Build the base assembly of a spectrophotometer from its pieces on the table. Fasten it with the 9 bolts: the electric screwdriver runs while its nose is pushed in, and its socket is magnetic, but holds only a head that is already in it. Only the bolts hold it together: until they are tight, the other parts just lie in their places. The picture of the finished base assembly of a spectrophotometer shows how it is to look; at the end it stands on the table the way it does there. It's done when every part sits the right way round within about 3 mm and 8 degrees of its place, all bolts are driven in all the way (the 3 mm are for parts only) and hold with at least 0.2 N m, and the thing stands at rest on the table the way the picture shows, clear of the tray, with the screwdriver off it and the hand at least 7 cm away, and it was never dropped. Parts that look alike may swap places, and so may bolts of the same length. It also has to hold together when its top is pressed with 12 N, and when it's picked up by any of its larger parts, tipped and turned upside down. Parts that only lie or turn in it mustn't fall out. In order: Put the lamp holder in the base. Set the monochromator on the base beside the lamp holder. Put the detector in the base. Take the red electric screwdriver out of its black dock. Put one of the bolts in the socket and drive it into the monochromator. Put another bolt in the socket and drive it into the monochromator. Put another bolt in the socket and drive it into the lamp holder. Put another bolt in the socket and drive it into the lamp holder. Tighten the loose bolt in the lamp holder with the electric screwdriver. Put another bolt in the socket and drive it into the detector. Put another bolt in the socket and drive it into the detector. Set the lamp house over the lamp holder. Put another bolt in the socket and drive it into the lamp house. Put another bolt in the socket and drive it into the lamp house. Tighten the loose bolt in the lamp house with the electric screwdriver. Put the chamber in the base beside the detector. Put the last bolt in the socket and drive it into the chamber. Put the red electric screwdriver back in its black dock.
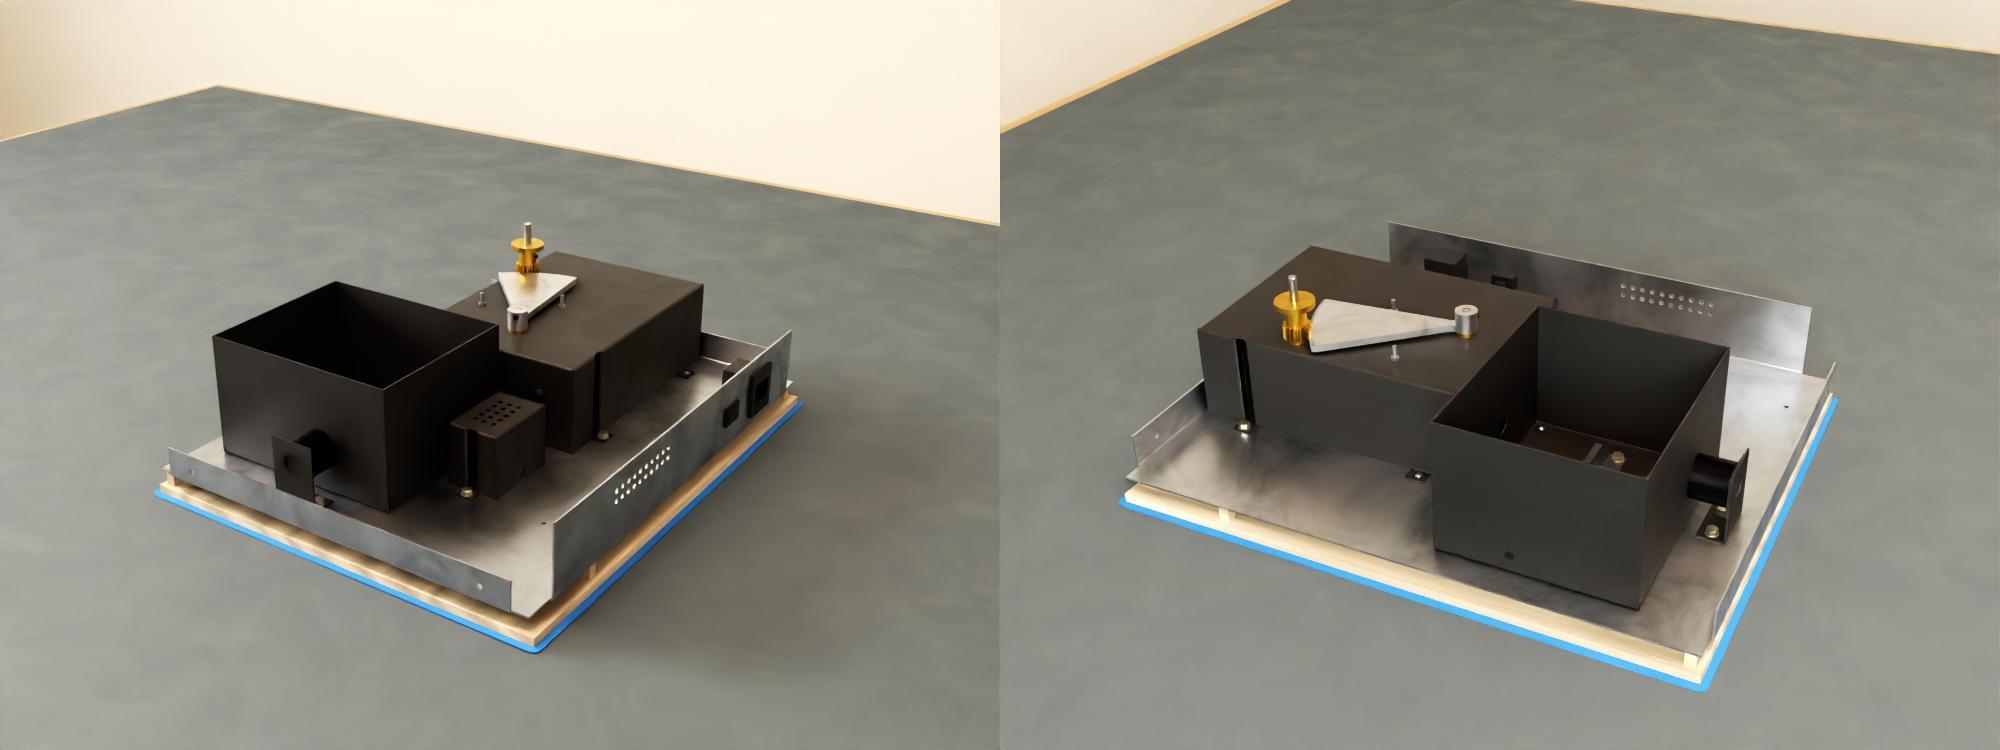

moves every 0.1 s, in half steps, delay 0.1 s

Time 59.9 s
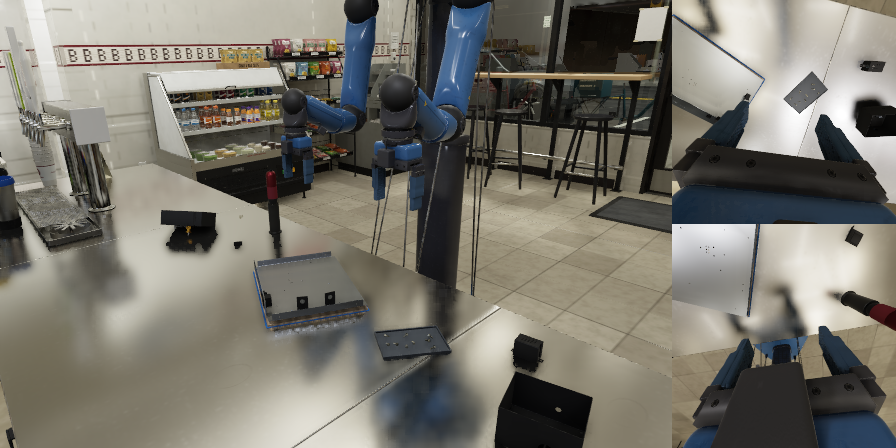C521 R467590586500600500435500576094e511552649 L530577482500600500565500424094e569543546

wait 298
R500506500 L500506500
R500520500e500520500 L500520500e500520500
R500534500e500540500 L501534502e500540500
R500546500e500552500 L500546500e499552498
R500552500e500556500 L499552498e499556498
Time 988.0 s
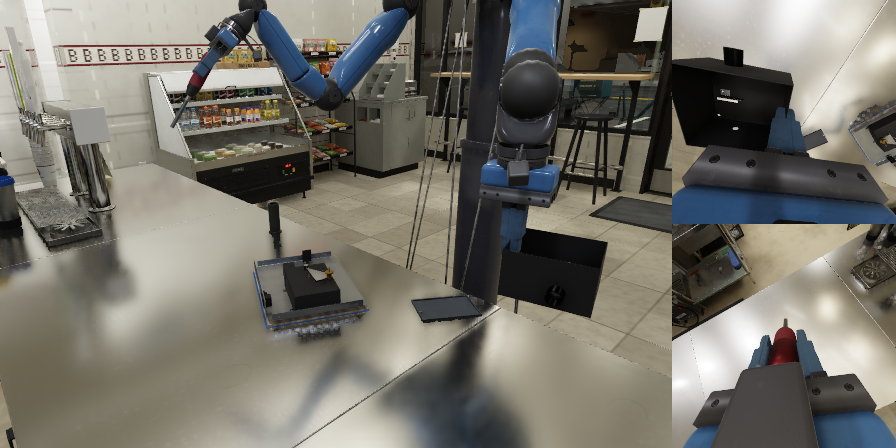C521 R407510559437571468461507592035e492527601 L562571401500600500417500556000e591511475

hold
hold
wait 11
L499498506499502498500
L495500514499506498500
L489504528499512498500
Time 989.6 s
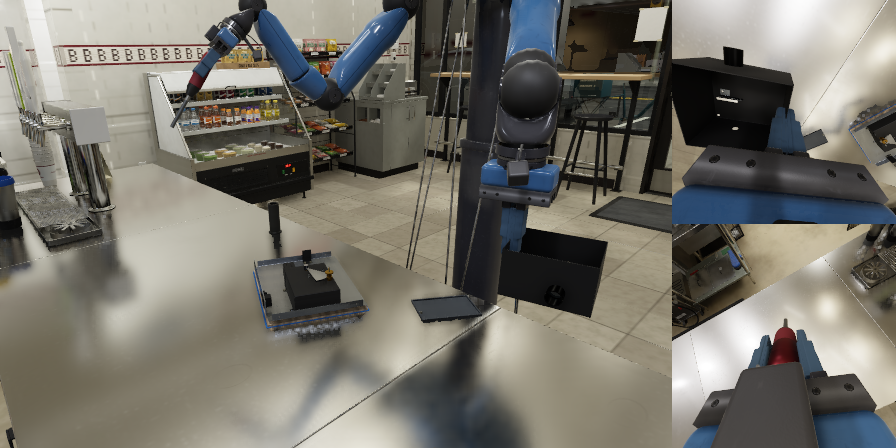C521 R407510559437571468461507592035e492527601 L561571401501600500418500557000e591511475

L481508544499520498500
L474514562500528500500
L468518578500534500500
L461522589499538498500
L459524595499542498500
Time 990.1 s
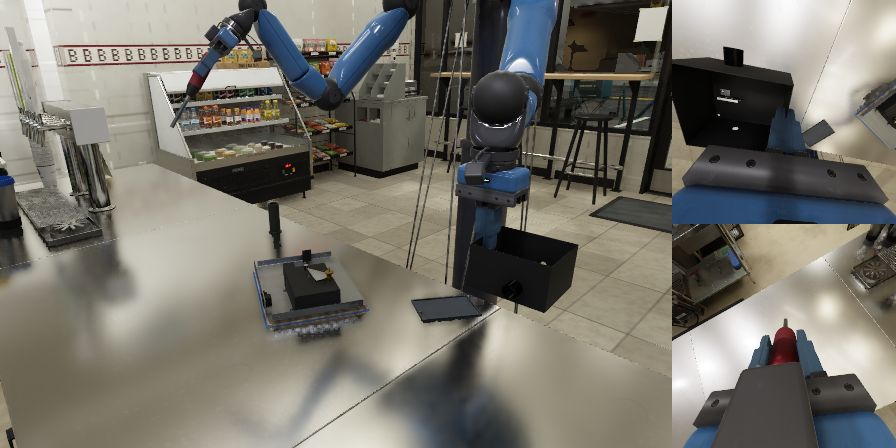C521 R407510559437571468461507592035e492527601 L555575415500600500432500573000e590524487

L459524595500544500500
L459524593500544500500
L459526593502542499500
L459526595502542499500
L456524595500542500500
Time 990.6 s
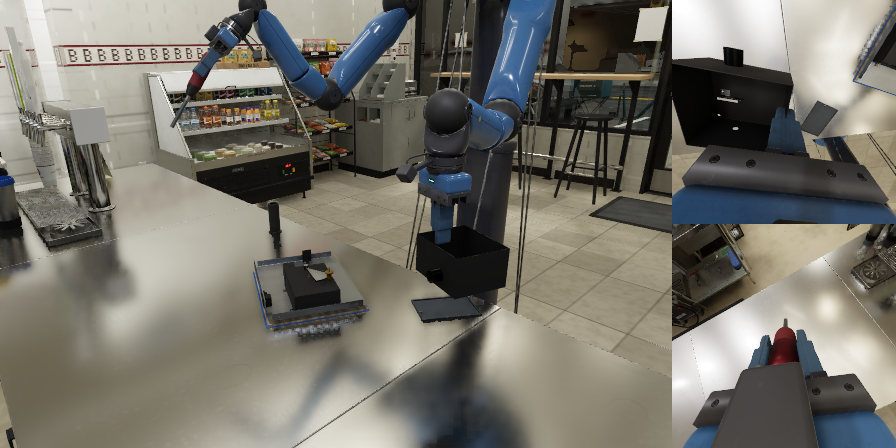C521 R407510559437571468461507592035e492527601 L543583441501600500468500595000e589537505

L456524595500542500500
L458524594499544498500
L459526595500544500500
L459524595500542500500
L459524595500542500500
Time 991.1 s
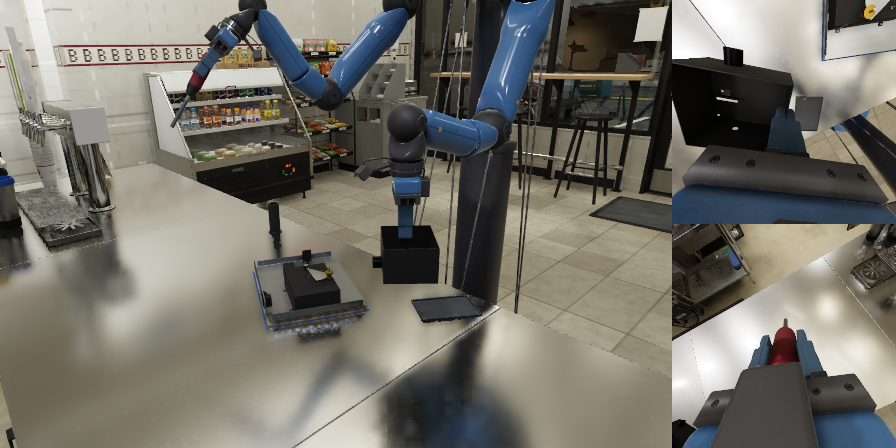C521 R407510559437571468461507592035e492527601 L530592470501600500514500599000e589545523

L458524594498542501500
L458524594498542501500
L458524594500542500500
L458524594500542500500
L460524594500544500500
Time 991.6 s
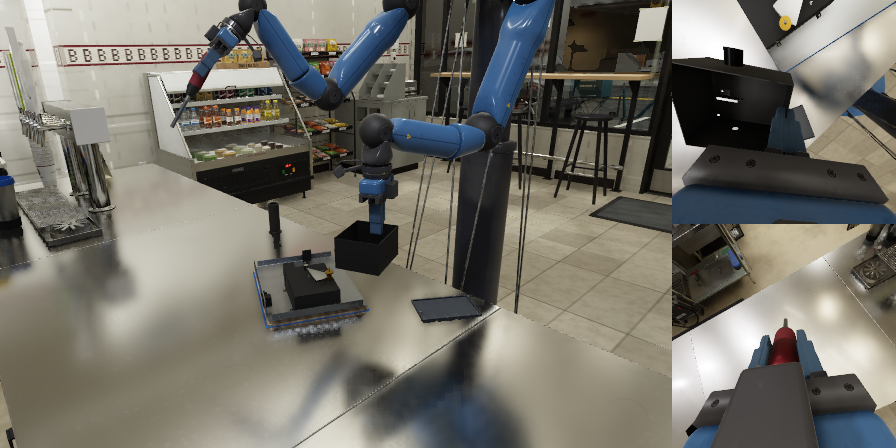C521 R407510559437571468461507592035e492527601 L517599496502600499553500585000e588547533

L460524594501544502500
L460524594501542502500
L460524594498542501500
L459522593500542503500
L458522588501540502500
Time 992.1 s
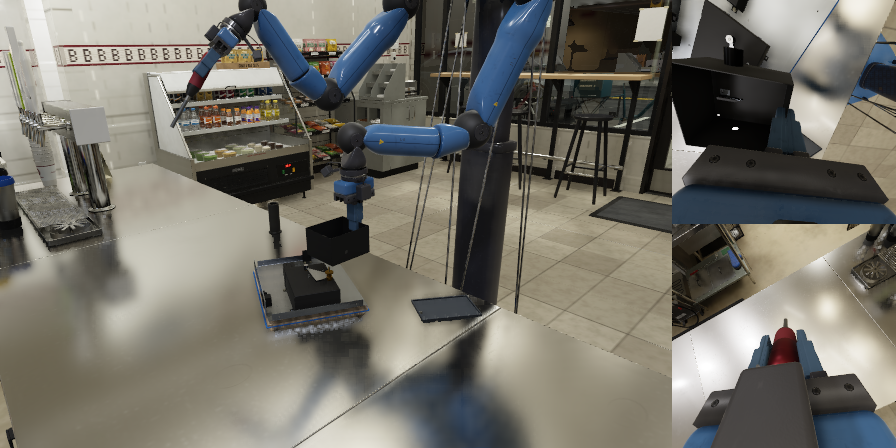C521 R407510559437571468461507592035e492527601 L506607523502600499583499556000e583546540

L462524580501536502500
L466526568500530503500
L475526551500524503500
L483522535501516502500
L490518520501508502500
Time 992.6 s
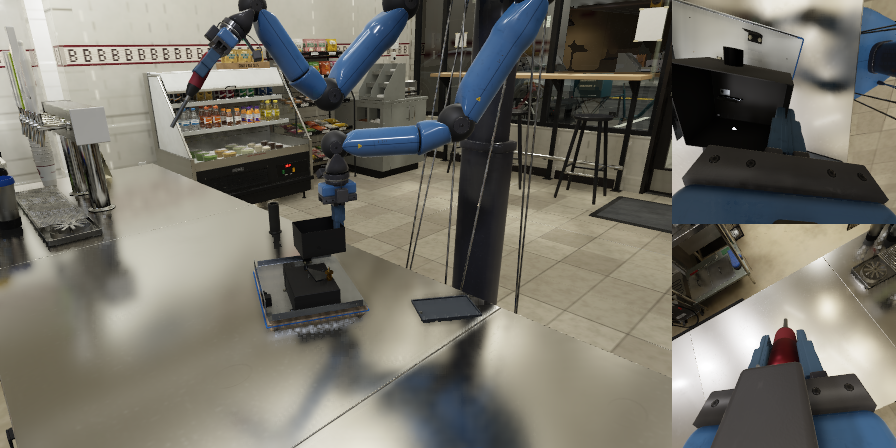C521 R407510559437571468461507592035e492527601 L497615542502600499596499528000e574542545

L499512508
L501506502
L502502499500500503500
hold
hold
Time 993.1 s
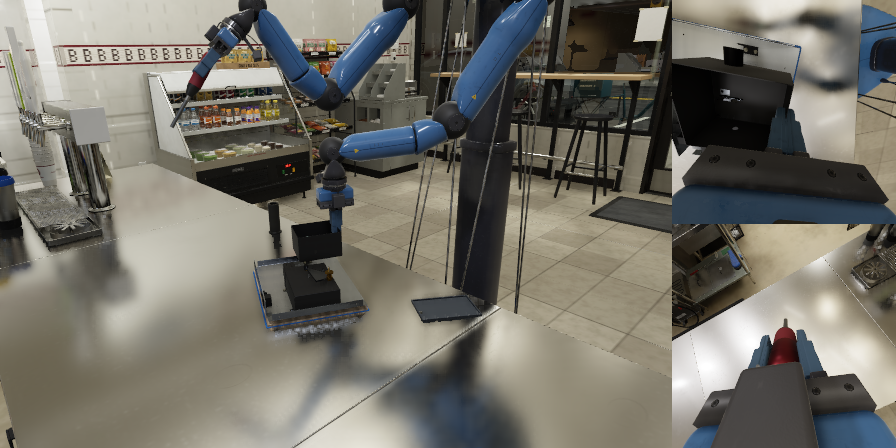C521 R407510559437571468461507592035e492527601 L496618543501600500597499526000e574541546

L501496502500500503500
hold
hold
L500496500
hold
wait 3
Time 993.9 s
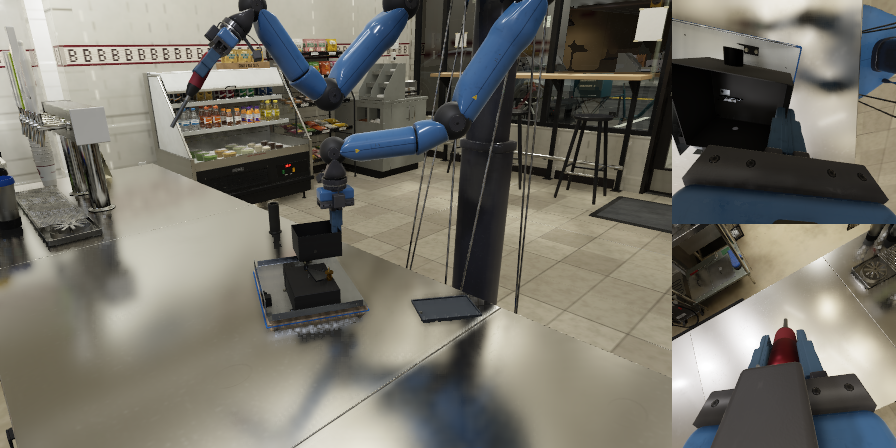C521 R407510559437571468461507592035e492527601 L496618543501600500597499526000e574541546

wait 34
L502500499
L502506496500500503500
L504512492
L506518491500498503500
L504522492
L507526492
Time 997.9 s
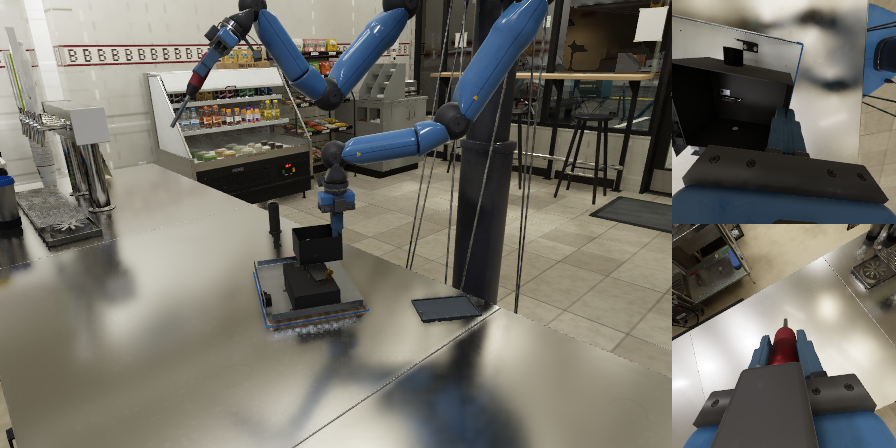C521 R407510559437571468461507592035e492527601 L496621542499600499596501526000e574542545

L507530492
L501526492498498501500
L504528492
L508536494
L508534494
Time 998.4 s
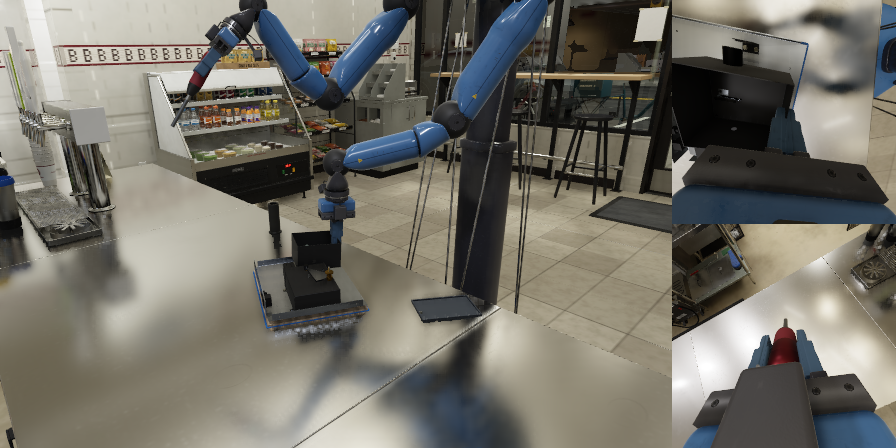C521 R408509560437571468461507592035e493527601 L496628542497600499597503525003e573541545

L504526492
hold
hold
hold
hold
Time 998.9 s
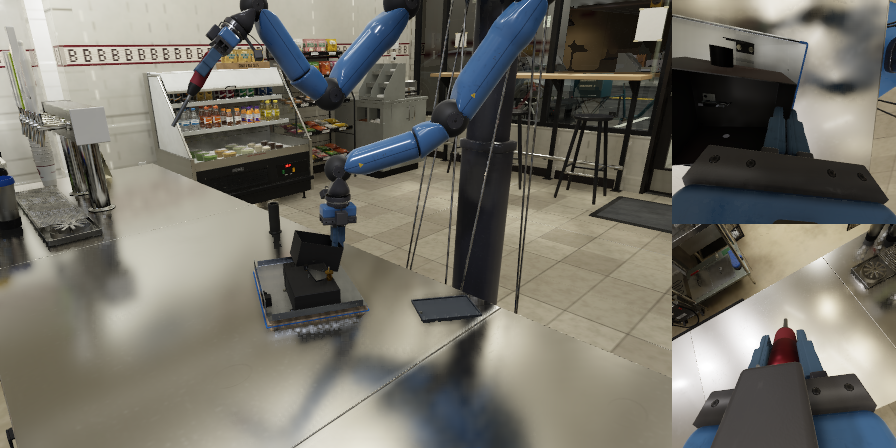C521 R408509560437571468461507592035e493527601 L496630542497600498597504525006e572540545

hold
hold
hold
hold
hold
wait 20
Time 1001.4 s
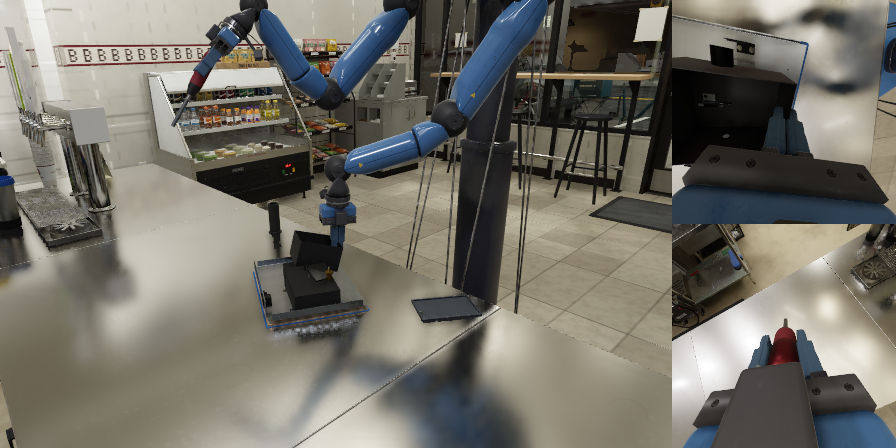C521 R408509560437571468461507592035e492527601 L496630542497600499597504525006e572540545

hold
hold
hold
hold
hold
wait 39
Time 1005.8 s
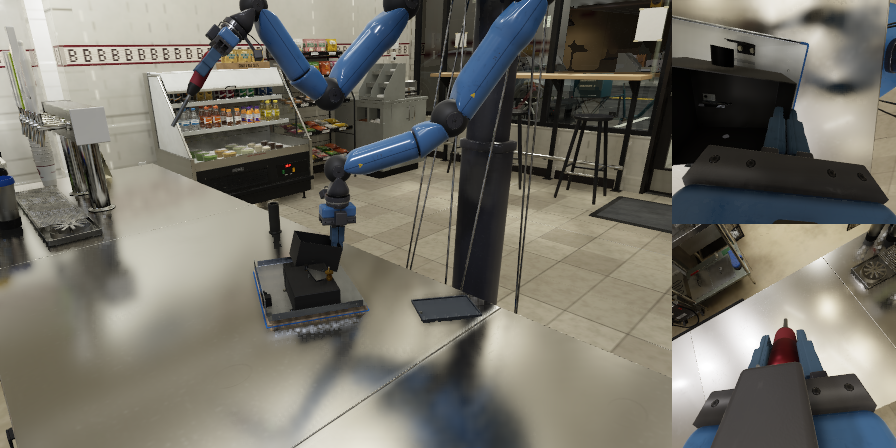C521 R408509560437571468461507592035e492527601 L496630542496600499597504525006e572540545

hold
hold
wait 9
L507508490
L507506490
L507502490
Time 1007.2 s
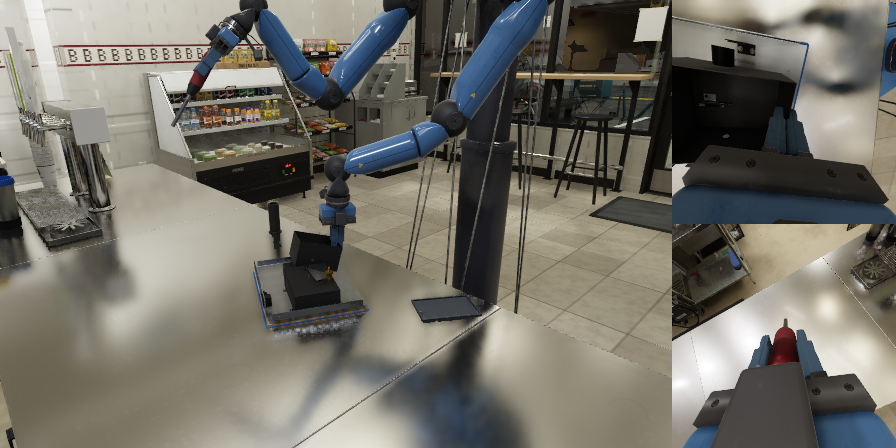C521 R408509560437571468461507592035e492527601 L496630542496600499597504524005e572540545

L510498490
L511494492
L513494490500496493500
L514494492
L512492493
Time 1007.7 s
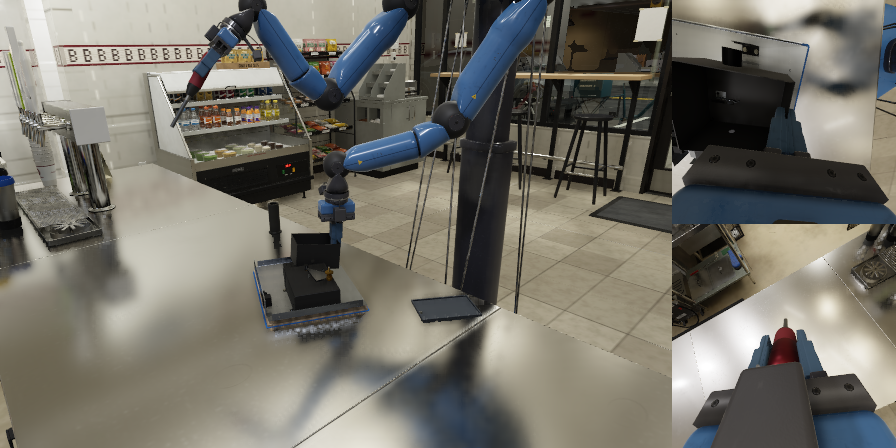C521 R407510560437571468461507592035e492527601 L495627542496600500597504524002e573541545

L514490495
L514488495498496491500
L508484494
L504482492
L502482493
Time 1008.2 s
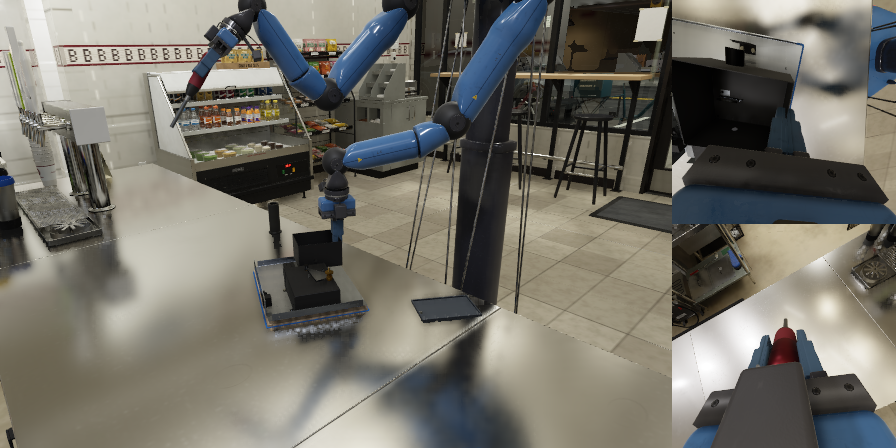C521 R407510560437571468461507592035e492527601 L496624542499600502597500525000e574541545

L501482494
L499484496
L498484497
L499488498
L500490500
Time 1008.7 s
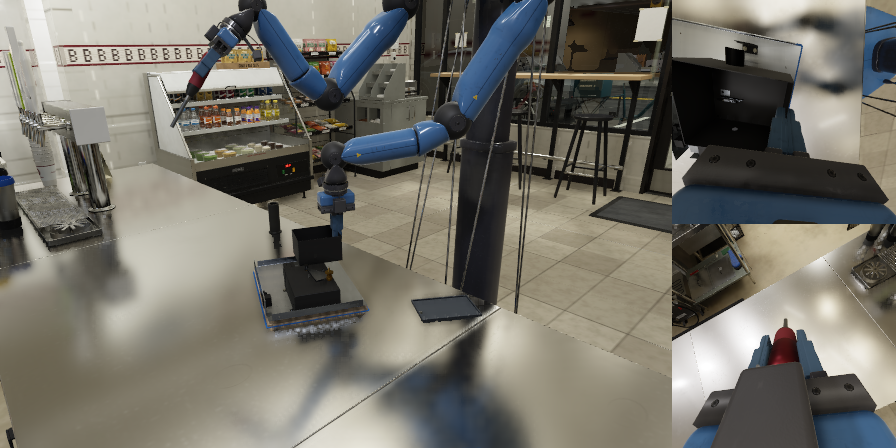C521 R407510559437571468461507592035e492527601 L496620542500600501597500526000e574541545

hold
hold
L501498502498500501500
hold
hold
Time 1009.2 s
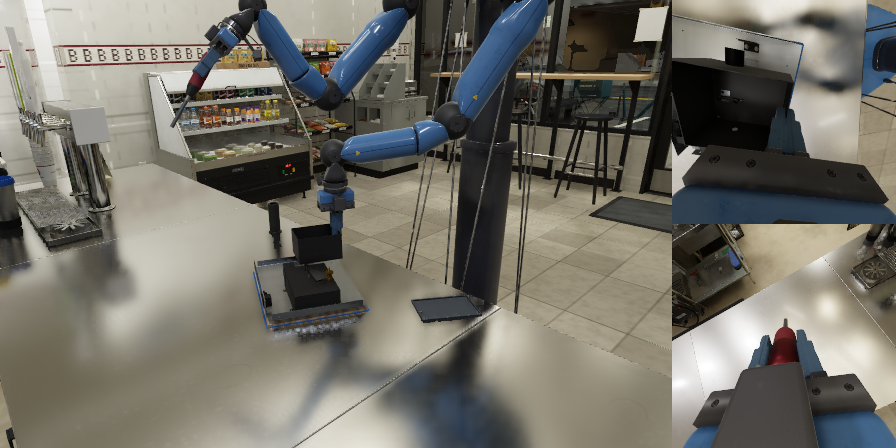C521 R407510559437571468461507592035e492527601 L496620542501600500597500526000e574541545

hold
hold
L500496500
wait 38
L501496502501500502500
L501496504502500503500
L501494504505500504500
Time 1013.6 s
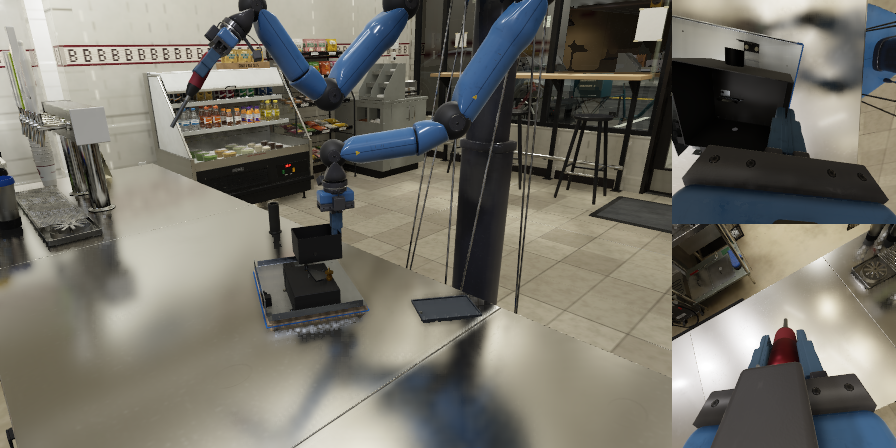C521 R407510559437571468461507592035e492527601 L496620542500600500597500526000e574541545

L501494504505500504500
L501498504
L501502504502500503500
L501508504
L501514502
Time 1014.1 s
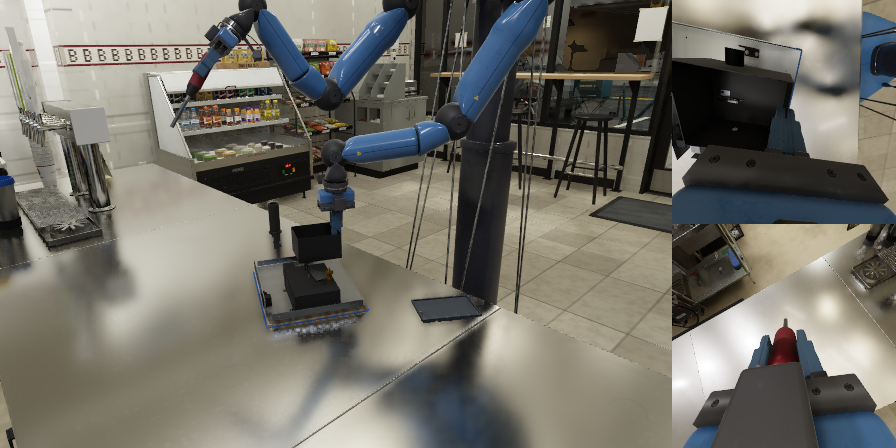C521 R407510559437571468461507592035e492527601 L496620543499600504597500526000e575542545

L501518502
L500520500
L500524500
L500526500
L501526502
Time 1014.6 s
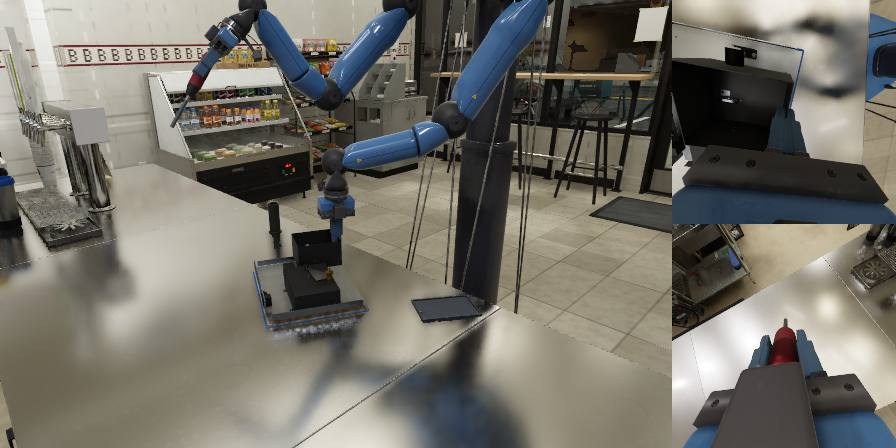C521 R407510559437571468461507592035e492527601 L496627543499600504597500526000e572540545

L501520502
L500512500
L502508499
hold
hold
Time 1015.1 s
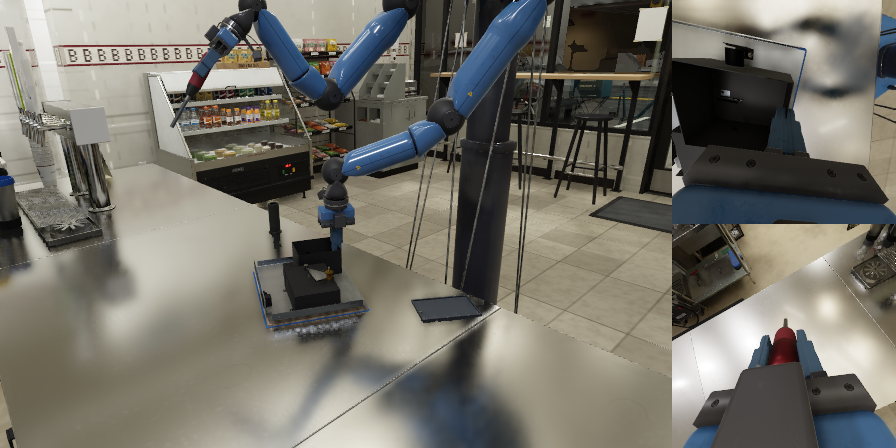C521 R407510559437571468461507592035e492527601 L496632543499600504597500526000e569539545

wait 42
L501498502
hold
L501500504
L501502504
hold
